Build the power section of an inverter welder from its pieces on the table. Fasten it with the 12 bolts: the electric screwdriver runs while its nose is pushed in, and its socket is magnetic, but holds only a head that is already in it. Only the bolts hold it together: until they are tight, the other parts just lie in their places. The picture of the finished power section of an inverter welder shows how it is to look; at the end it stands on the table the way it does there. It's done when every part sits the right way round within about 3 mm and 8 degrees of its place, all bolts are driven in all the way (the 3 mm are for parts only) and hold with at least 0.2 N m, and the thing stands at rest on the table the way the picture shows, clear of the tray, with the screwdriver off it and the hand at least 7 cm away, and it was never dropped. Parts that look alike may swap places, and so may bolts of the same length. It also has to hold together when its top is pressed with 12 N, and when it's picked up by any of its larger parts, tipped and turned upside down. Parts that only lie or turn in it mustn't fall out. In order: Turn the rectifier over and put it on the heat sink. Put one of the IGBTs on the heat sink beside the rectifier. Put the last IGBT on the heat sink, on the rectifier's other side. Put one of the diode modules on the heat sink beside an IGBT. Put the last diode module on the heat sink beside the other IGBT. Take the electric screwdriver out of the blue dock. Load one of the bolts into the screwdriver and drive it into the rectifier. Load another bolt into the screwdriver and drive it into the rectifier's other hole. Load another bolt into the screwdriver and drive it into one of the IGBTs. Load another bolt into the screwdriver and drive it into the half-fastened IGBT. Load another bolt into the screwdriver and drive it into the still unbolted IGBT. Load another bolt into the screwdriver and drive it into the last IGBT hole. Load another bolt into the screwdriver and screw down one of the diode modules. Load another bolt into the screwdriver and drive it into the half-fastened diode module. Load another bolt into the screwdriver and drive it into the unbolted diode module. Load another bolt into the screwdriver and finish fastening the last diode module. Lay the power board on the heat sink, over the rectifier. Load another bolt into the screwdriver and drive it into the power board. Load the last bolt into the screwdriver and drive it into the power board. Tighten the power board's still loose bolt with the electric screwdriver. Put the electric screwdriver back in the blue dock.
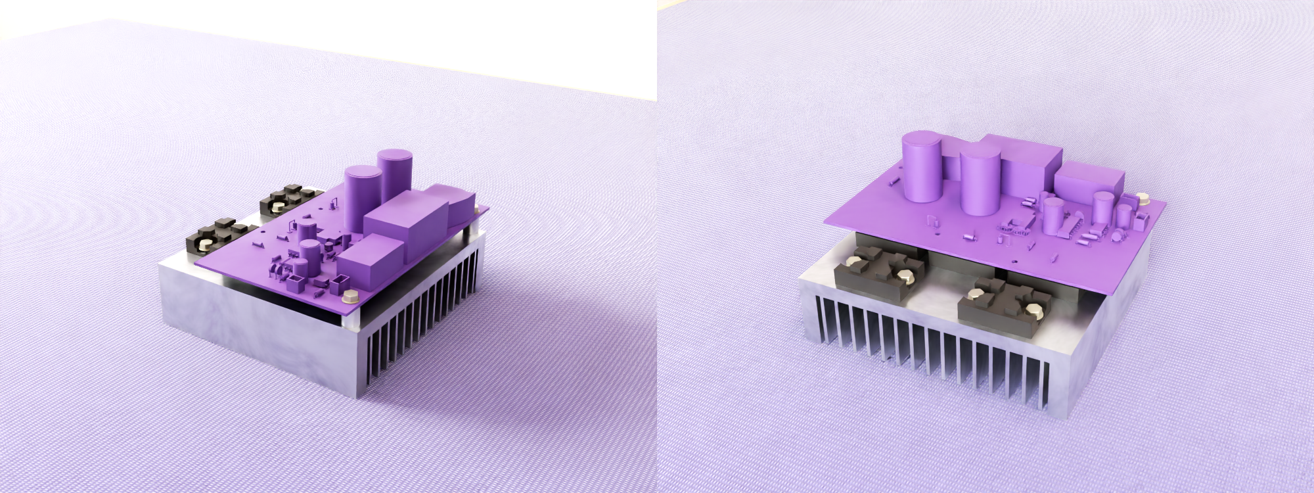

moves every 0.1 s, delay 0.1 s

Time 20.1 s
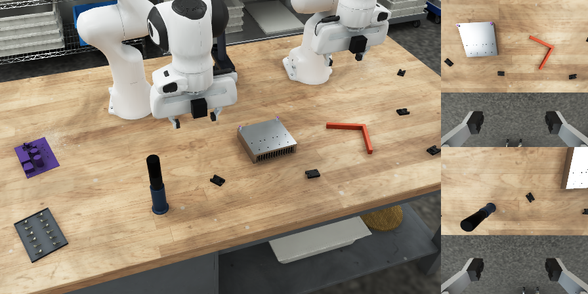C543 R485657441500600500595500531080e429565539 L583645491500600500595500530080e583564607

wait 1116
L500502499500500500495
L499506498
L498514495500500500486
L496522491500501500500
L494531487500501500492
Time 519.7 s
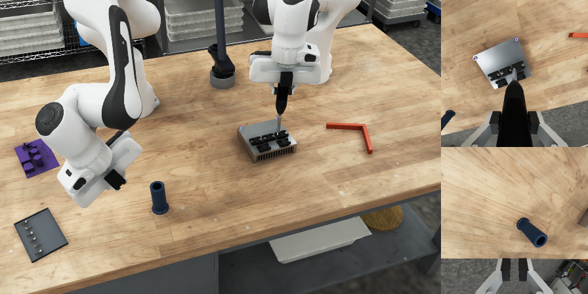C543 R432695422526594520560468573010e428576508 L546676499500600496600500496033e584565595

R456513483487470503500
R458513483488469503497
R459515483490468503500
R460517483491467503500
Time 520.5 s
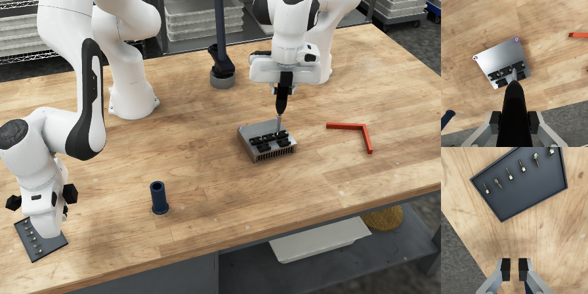C543 R397708408506600506473496596010e419586495 L546676499500600496600500496033e584565595

R468521488495472503503
R474522489496477503500e490517485
R482520492497483502497
R488517495498490501500
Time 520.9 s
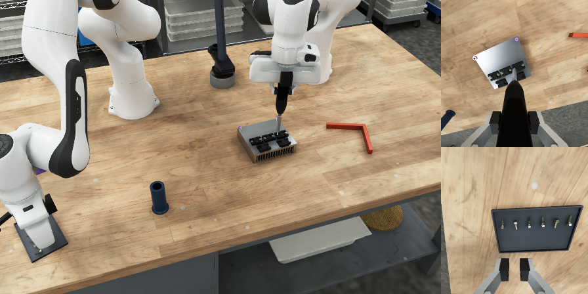C543 R385717403501600501438500578013e414593489 L546676499500600496600500496033e584565595

R493512497499495501500
R498509498
R499505500
hold
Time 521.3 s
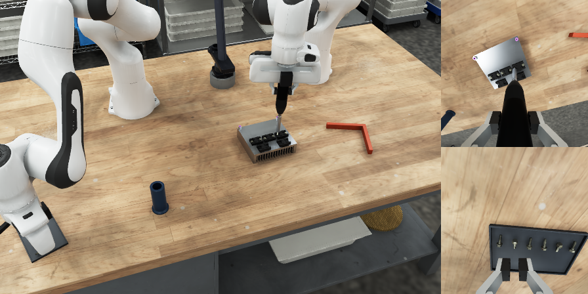C543 R382722402500600500432500574010e413596486 L546676499500600496600500496033e584565595

hold
R501500500499500500503
hold
R500500500
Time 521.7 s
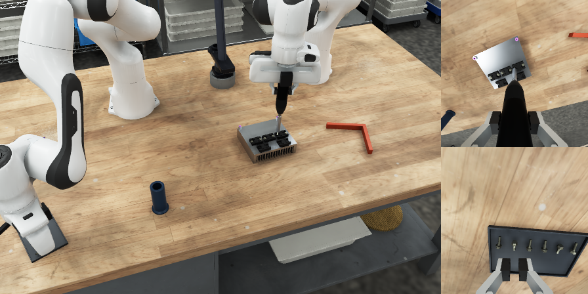C543 R382722402500600500432500574010e413596487 L546676499500600496600500496033e584565595

R500500500500500500497
hold
R500500500
hold
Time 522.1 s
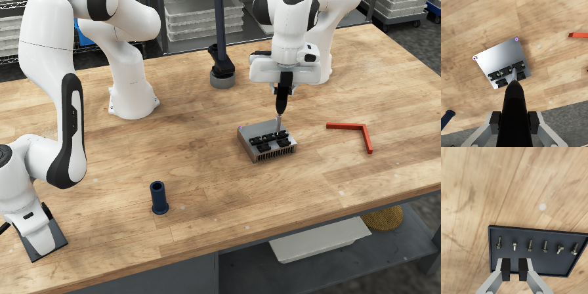C543 R382722402500600499432500574010e413596487 L546676499500600496600500496033e584565595

hold
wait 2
R500500500500500500503
hold
hold
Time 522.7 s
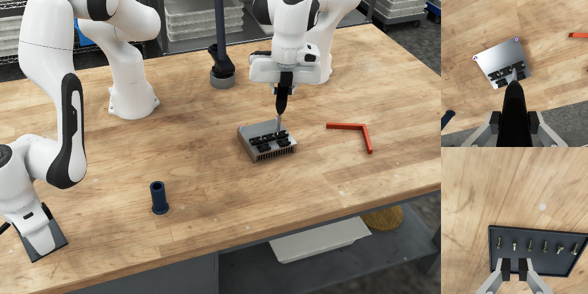C543 R382722402500600500432500574013e413596487 L546676499500600496600500496033e584565595

R500500500500500500497
hold
hold
hold
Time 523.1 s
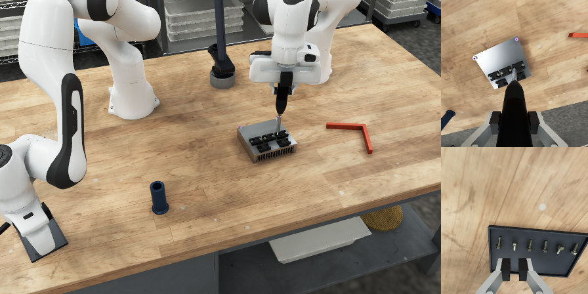C543 R382722402500600500432500574010e413596487 L546676499500600496600500496033e584565595

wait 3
R500499500500500500503
hold
hold
R500501500500500500497
hold
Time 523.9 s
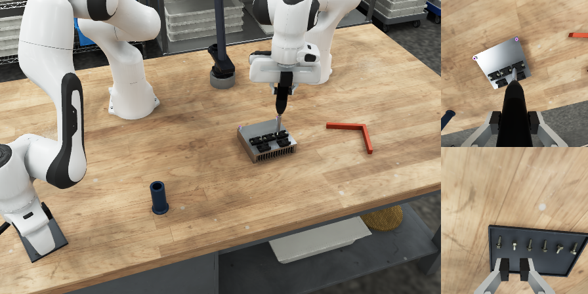C543 R382722402500600500432500574013e413595487 L546676499500600496600500496033e584565595

R500500500
hold
hold
hold
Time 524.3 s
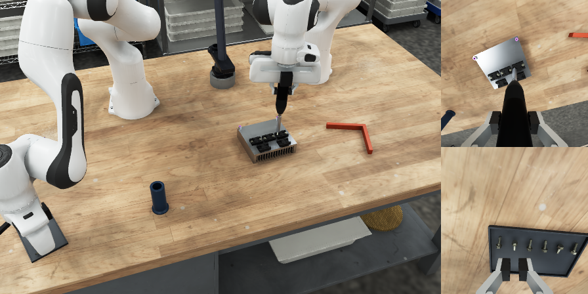C543 R382722402500600499432500574010e413596487 L546676499500600496600500496033e584565595

hold
R500500500500500500503
hold
R500500500500500500497
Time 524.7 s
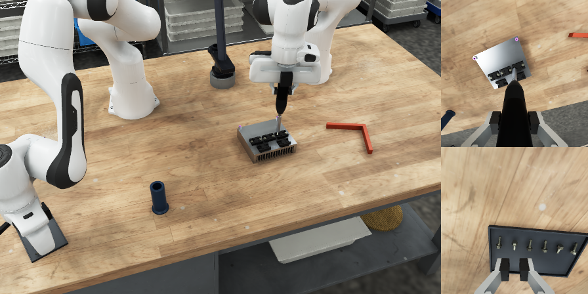C543 R382722402500600499432500574013e413596487 L546676499500600496600500496033e584565595

hold
hold
hold
hold
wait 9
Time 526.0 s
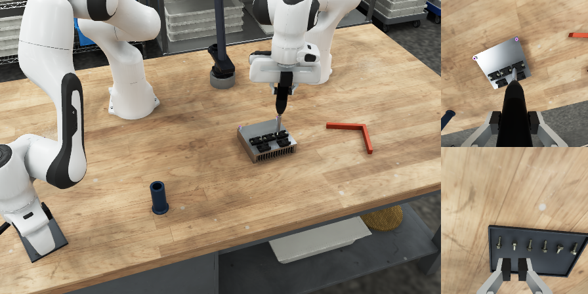C543 R382722402500600499432500574009e413596487 L546676499500600496600500496033e584565595

hold
hold
R500502500
R501506500500501500500 L500500500
R501510500 L500501500
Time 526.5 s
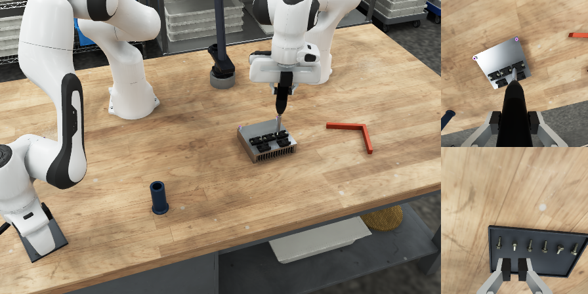C543 R382723402500600499433500574009e413596486 L546676499500600496600500496033e584565595

R501512500501501500500 L500502500
R501510501 L500502500
R501507501500501500500 L500502500
R500505500 L500502500
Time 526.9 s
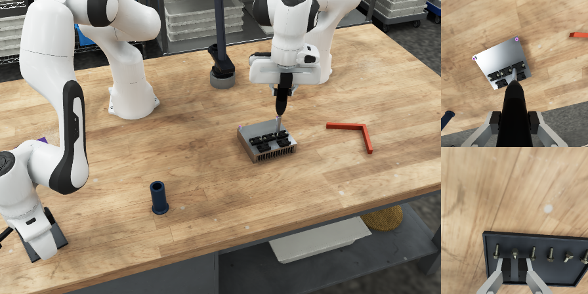C543 R383727403500600500434500575009e412598485 L546678499500600496600500496033e584565594

L499503500
R499502500 L499503500
L500503500
R500501500
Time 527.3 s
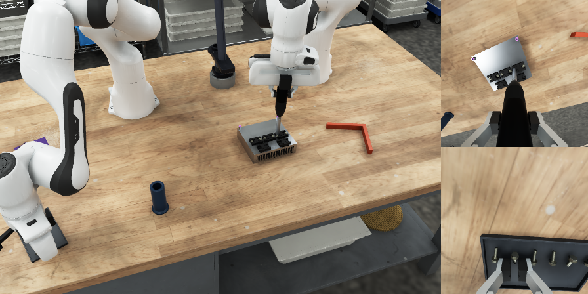C543 R382728403500600500434500575009e412599484 L546679499500600496600499496033e584565593

hold
hold
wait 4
R500500500500500500497
L500500500
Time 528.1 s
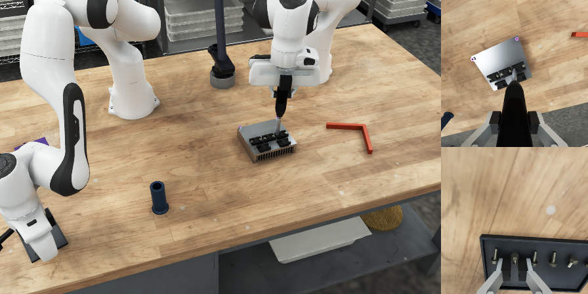C543 R383728403500600500434500575009e412599484 L546679499500600496600500496033e584565593

L500501500
R500500500500500500497 L500503500
L500506500
L500507501
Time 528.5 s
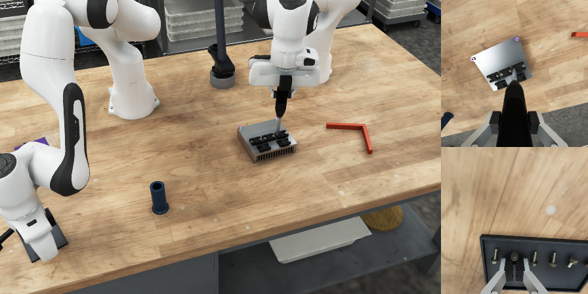C543 R383728403500600500434500575002e412599484 L546680499500600496600499496033e584565592

R500500500500500500507
L500505501
hold
hold
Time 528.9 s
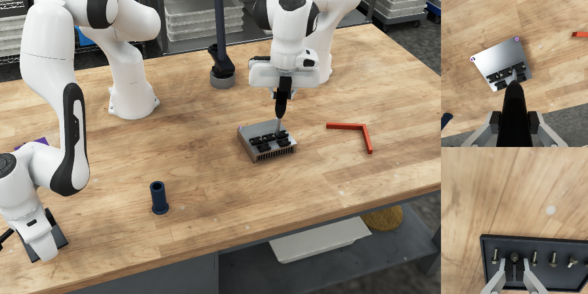C543 R383728403500600500434500575003e412599484 L546680499500600496600499496033e584565592

L500505501
R500499500
R500497500 L500505501
R500493500 L500505501
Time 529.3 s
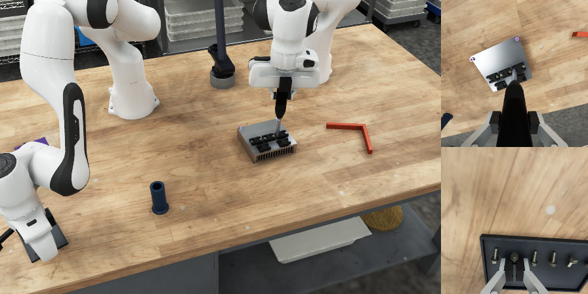C543 R383728403500600500434500575003e412599484 L546680499500600496600499496033e584565592

R500489500 L500506501
R500487500
R500487500
R501490500
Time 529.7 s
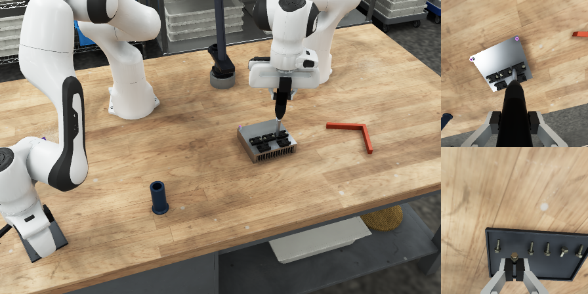C543 R383722403500600500434500575003e413596486 L546681499500600496600499496033e584565591

R501493500 L500506501
R500497500
hold
R500500500 L500505502
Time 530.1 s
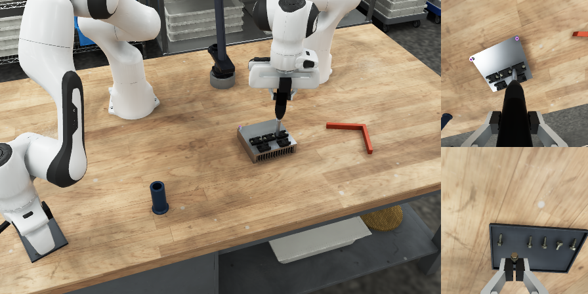C543 R383721403500600500434500575003e413595487 L546681499501600496600499496033e584565591

hold
hold
hold
hold
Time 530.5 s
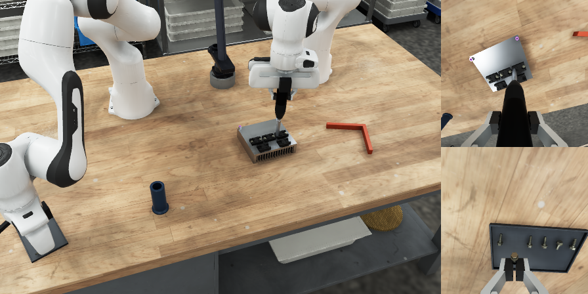C543 R383721403500600500434500575003e413595487 L546681499500600496600499496033e584565591

hold
hold
hold
hold
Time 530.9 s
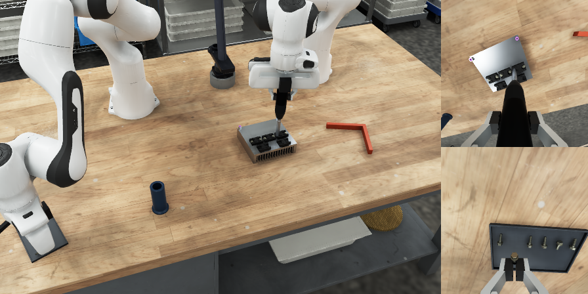C543 R383721403500600500434500575003e413595487 L546681499501600496600499496033e584565591

hold
hold
hold
hold
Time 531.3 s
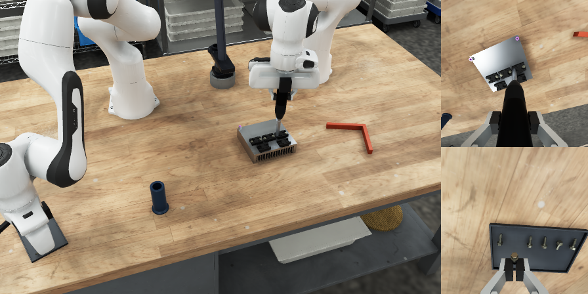C543 R383721403500600500434500575003e413595487 L546681499500600496600499496033e584565591

hold
hold
hold
hold
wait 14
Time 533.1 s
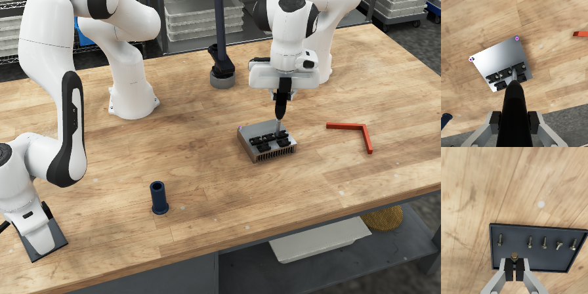C543 R383721403500600500434500575003e413595487 L546681499501600496600499496033e584565591

hold
hold
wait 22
R501499501500501500500
R504498502500504499500 L500502501
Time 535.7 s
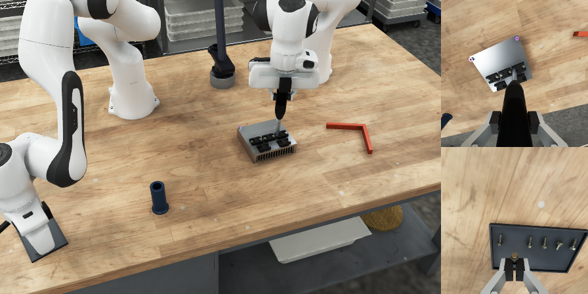C543 R383721403500600500434500575003e413595487 L546681499501600496600499496033e584565591

R509495503501508499500 L500500501
R516491506502514498500 L499496501
R524486508503520498500 L499492501
R531481511504526497500 L499486500
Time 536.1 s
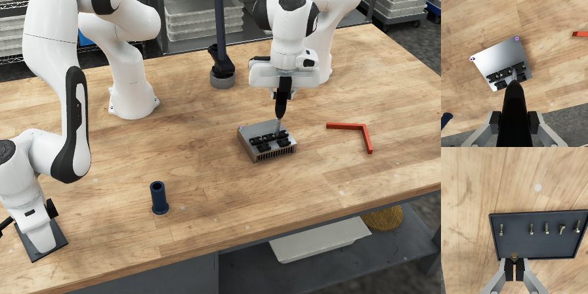C543 R389717405503600502451500587003e416591490 L546680499501600495600499496033e584565592

R537480514506530497500e521483515 L499480497
R539479516507533497500 L498477491
R540481517508533497500 L496476484
R541482517508533496500 L494475476
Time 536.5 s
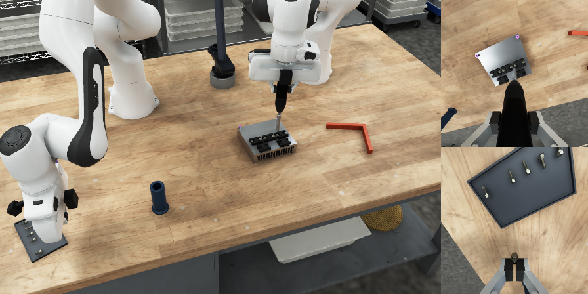C543 R403710411509599507490494599003e422586495 L545672497500600496600500496033e584565595

R543484518509532496500 L492475469
R544485518511532497500 L489473462
R545486518512532497500 L488474459499501501500
R546486517513532497500 L488476459
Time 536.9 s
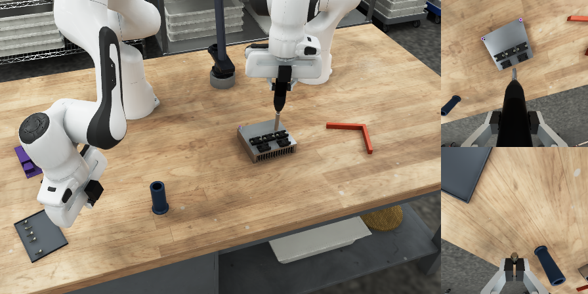C543 R423702419519597515541478588003e428579504 L541660481500600496600500496033e585567585

R546485517514531497500 L489480463
R546487518516530497500 L491487470
R546488519517529497500 L493494478
R547489519518528498500 L496501486499500500500
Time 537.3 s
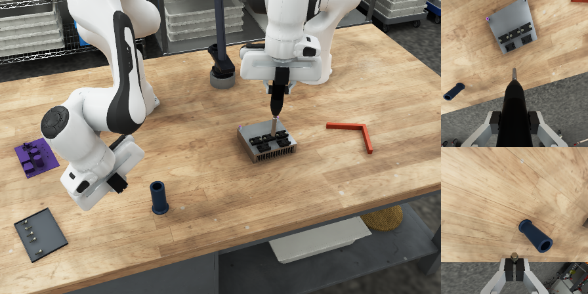C543 R442697427531592524574461555003e430576509 L537655468500600496600500495033e584570575

R548489518518527498500 L497504493
R549491519519526498500 L499504497
R549493520521525498500 L499502499
R550495520522524497500 L500501500
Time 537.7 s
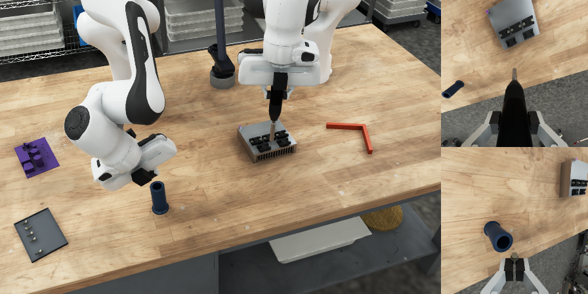C543 R462693435544583533586451510003e433575511 L536657466500600495600500496033e584571573

R550498520523522497500
R549500520523520497500
R549502520524518497500
R549503519524517497500e515510491
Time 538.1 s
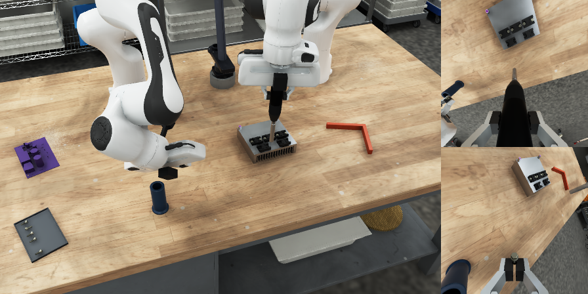C543 R480692442556571542583451472003e436576510 L536657466500600495600500496033e584571573

R549504519525515497500
R550504518525513497500
R550506518526512496500 L500499500
R551508519526510495500
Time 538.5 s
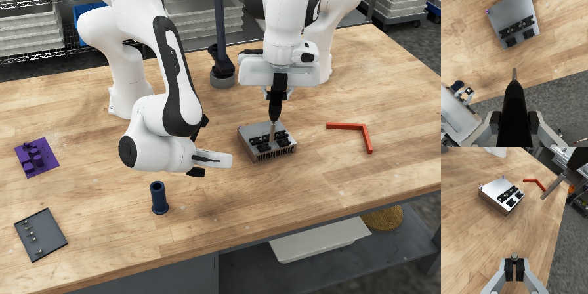C543 R503694451569549552570468437003e444582504 L536657466500600495600500496033e584571573

R549511520525509494500
R549512520524507494500
R546512519523506494500
R541511517520504494500
